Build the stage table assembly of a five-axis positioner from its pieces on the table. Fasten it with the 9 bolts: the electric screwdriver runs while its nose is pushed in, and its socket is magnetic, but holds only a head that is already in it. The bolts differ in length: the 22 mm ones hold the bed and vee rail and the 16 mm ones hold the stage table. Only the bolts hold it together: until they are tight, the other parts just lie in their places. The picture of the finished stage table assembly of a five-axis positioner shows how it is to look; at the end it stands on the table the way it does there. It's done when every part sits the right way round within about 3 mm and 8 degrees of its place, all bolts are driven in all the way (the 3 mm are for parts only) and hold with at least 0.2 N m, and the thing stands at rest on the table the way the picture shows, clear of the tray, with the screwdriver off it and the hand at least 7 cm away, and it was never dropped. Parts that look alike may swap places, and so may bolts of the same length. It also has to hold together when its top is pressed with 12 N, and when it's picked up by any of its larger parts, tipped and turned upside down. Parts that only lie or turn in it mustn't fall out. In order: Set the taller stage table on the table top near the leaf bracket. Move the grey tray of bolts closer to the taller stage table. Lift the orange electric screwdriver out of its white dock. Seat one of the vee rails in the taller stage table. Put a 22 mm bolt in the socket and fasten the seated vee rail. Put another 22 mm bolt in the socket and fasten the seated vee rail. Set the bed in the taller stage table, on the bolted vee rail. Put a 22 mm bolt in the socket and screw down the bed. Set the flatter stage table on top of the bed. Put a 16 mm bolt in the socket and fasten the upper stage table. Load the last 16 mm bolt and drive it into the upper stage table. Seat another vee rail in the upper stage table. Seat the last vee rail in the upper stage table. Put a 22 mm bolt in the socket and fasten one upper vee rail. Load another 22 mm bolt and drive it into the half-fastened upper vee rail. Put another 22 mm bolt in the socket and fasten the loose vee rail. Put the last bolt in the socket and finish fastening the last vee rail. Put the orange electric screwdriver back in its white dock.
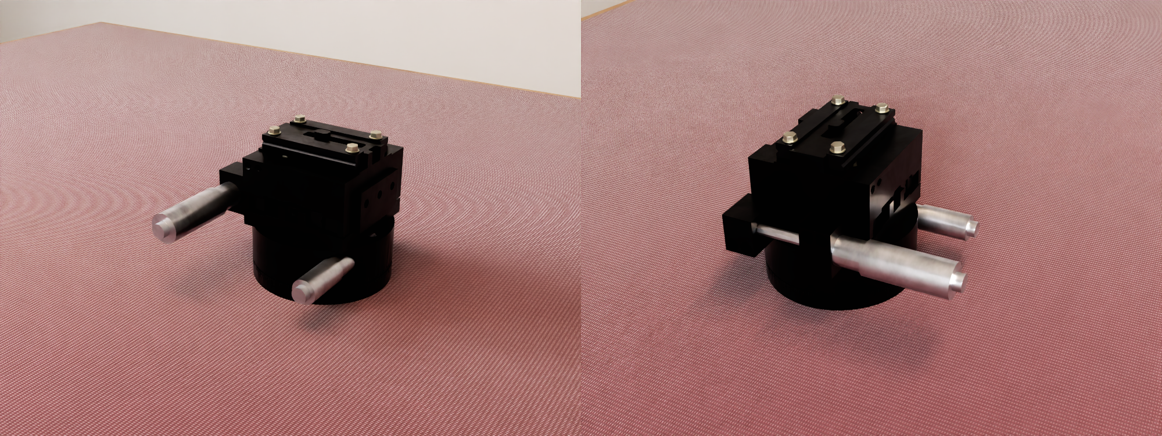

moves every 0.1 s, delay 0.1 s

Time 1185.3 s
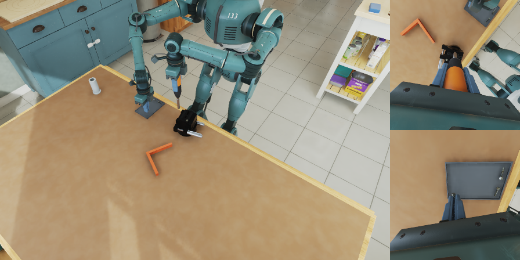C551 R437751485501600492530508595003e426666560 L477690468502600500529499596036e548649455

R510491500483467493500 L471487531
R510490499481468495500e492504528 L477490524
R509489500480468497500 L484494517
R509490501479469499500 L491500509
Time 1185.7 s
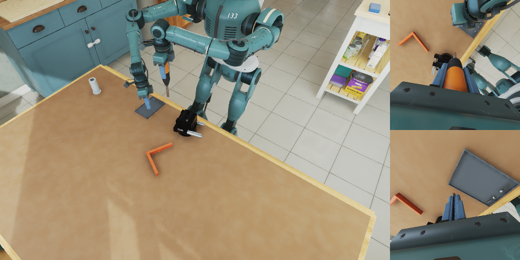C551 R441747485517595473490529595003e423668570 L467686480502600500529499596036e539646462

R509490501477470500500 L496504504
R509490501476471501500 L499504501
R509490501474472502500 L500503500
R510490501473474504500
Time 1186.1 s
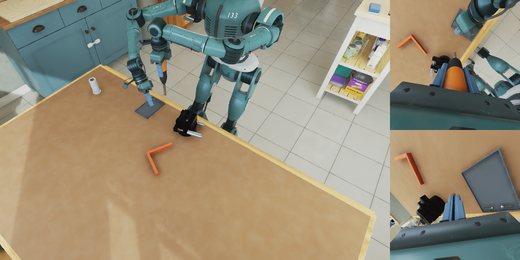C551 R445742485534582455452557567003e421673582 L464687482501600500529500596036e536646464

R510490501472476506500 L501500500
R510490501471477507500
R509491501469478508500
R509491501468481509500
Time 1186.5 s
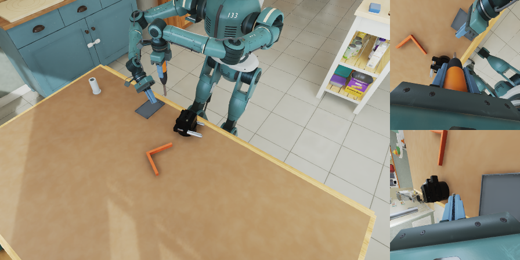C551 R449737486548563440431570518003e423681591 L464688482501600500529500596036e536646464

R509490501468483510500
R509490501467485511500
R510491501466487511500
R511491501466489512500
